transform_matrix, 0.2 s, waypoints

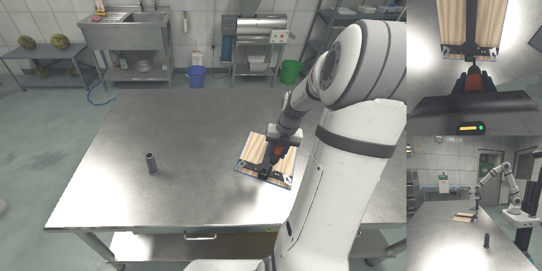R 499 -121 175, -1 0 -100, -27 -96 0, 36. Base. Head 0 43. Camera 6 151 731, 73 1 -69, 1 -100 0
matrix: 0.963 -0.269 -0.005 0.499 -0.269 -0.963 0.004 -0.121 -0.006 -0.002 -1.000 0.175; gripper: 0.036
base: 0.000 0.000 0.000
head: 0.008 0.756

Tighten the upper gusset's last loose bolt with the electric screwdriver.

matrix: 0.963 -0.269 -0.004 0.499 -0.269 -0.963 0.003 -0.121 -0.005 -0.002 -1.000 0.171; gripper: 0.000
